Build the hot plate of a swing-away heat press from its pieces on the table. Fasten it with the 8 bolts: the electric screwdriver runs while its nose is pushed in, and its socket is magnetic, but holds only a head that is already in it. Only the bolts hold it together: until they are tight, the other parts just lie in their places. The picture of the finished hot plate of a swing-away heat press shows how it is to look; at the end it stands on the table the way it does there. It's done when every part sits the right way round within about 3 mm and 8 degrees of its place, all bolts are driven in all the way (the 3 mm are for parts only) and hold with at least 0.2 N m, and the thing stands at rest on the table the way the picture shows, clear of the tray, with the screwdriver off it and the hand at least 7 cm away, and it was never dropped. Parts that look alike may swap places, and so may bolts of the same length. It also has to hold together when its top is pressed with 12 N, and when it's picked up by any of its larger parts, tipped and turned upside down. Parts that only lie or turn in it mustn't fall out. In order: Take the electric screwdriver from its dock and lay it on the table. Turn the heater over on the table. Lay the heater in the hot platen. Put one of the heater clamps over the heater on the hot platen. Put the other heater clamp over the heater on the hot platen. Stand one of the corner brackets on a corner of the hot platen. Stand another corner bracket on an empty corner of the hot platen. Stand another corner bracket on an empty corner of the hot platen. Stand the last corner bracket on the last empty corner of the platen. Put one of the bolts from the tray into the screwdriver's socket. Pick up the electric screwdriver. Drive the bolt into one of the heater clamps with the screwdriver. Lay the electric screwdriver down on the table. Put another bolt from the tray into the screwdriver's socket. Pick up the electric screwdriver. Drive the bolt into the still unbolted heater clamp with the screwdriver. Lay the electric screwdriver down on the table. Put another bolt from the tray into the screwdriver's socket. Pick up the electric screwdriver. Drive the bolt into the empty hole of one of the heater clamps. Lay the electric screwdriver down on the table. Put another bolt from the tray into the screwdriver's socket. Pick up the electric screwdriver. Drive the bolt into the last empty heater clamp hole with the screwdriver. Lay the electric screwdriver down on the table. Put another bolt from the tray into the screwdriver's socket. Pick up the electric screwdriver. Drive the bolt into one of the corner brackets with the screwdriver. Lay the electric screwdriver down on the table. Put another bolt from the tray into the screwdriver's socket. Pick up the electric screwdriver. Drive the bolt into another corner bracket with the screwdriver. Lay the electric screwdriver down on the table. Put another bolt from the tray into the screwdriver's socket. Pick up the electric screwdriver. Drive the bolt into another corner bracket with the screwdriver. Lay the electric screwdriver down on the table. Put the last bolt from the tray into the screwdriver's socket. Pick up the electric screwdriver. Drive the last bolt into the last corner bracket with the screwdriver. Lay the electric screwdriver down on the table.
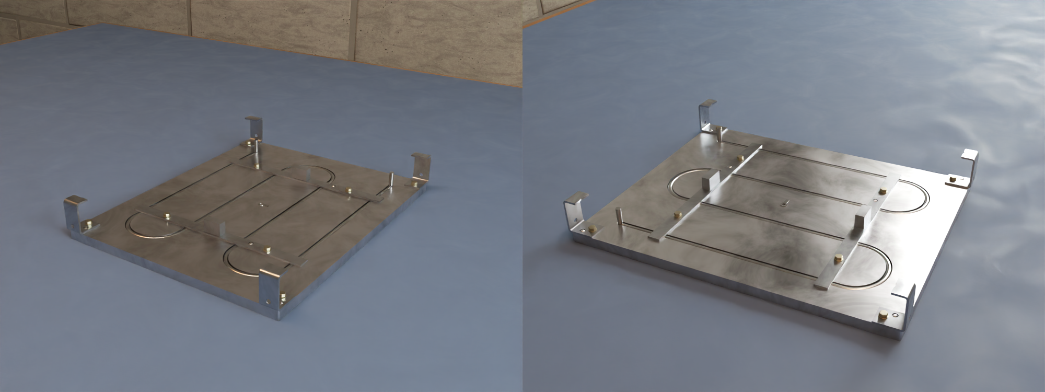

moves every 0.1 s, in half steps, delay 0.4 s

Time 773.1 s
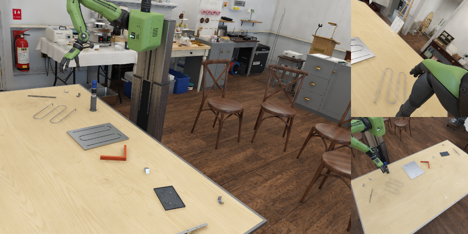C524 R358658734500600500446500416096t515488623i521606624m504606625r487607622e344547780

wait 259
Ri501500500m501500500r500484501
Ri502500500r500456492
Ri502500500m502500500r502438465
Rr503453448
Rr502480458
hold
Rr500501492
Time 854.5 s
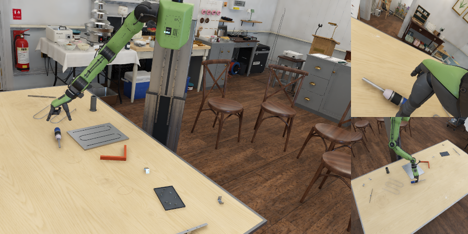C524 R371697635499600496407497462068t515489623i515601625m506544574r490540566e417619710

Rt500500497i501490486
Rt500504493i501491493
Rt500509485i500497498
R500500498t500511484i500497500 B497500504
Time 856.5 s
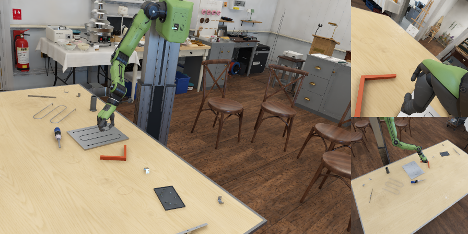C524 R441695619504600498451500413021t516522606i517572607m506544574r490540566e436624709

R447504513498510502500 B481498523
R443502515498512502500 B490498512
R445502515500512502500 B494498504
R453502512500510502500 B491498501
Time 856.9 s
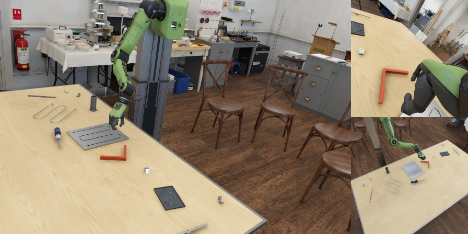C524 R452696627503600497462499407022t516521606i517573607m506544575r490540566e435623715

R470502509500506500500 B482498501
R480498509500504500500 B471499498
R484496511500504500500 B461499494
R482498511 B452499493
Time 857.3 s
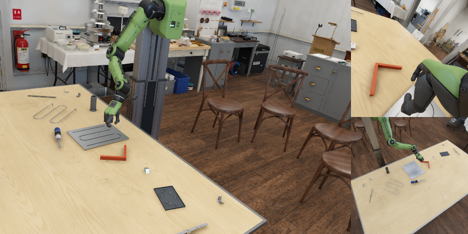C524 R443696633502600496458497409022t516521606i517573607m506544575r490540566e428620720

R487498506 B445499493
R493500503500502500500 B439500492
R495498503 B435500491
R497498504 B431501492
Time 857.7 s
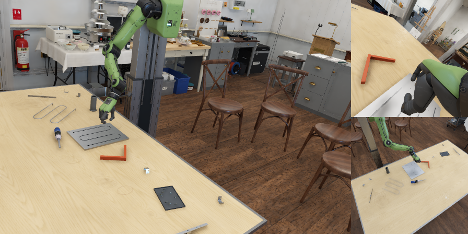C524 R434696644501600496456497410022t516521606i517573607m506544575r490540566e419618729

R500498502 B429501493
R502498502 B428501494
R506498499 B428501495
R508500499500498500500 B430502495
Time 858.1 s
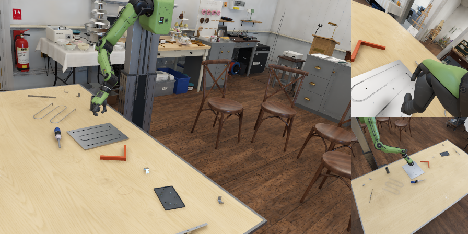C524 R418696666501600496455497411022t516521606i517573607m506544575r490540566e404618749

R506500499 B433502496
R506500499 B439502499
R511500496500498500500 B445501501
R511502496 B452501501
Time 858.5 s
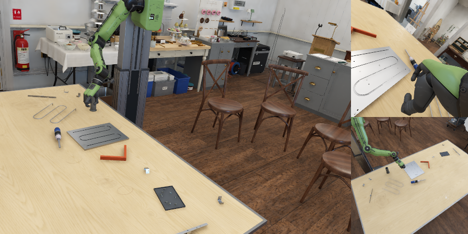C524 R400696691501600496454497411022t516521606i517573607m506544575r490540566e387618774

R509502495 B460501501
B469501501
R503500496500500500500 B479501502
R505502497 B489501502
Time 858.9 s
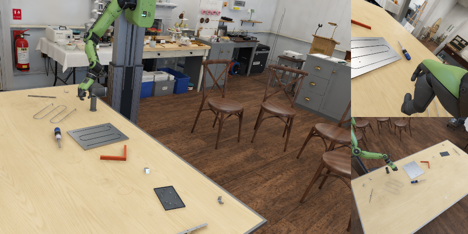C524 R387696712502600496455497411022t516521606i517573607m506544575r490540566e373618796

R503502496 B499501499
R496502499 B507501491
R479502506500504502500 B513501479
R459502515500510500500 B519501466
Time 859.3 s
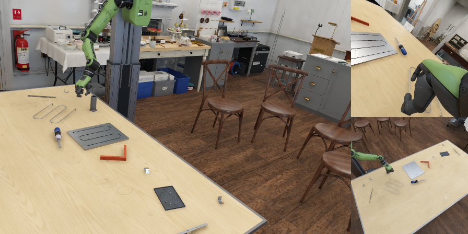C524 R380696722502600495455497411022t516521606i517573607m506544575r490540566e366618808

R447502523498512500500 B524500454
R447502527500510500500 B530500444
R453502528500510502500 B535499436
R459500523500510502500 B539498428
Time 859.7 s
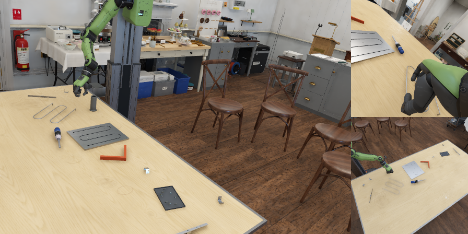C524 R375696722501600495451497413022t516521606i517573607m506544575r490540566e364618808

R465502524500508500500 B542498421
R470502523500506500500 B545497418
R478500523500506500500 B547497414
R483500517 B548496411
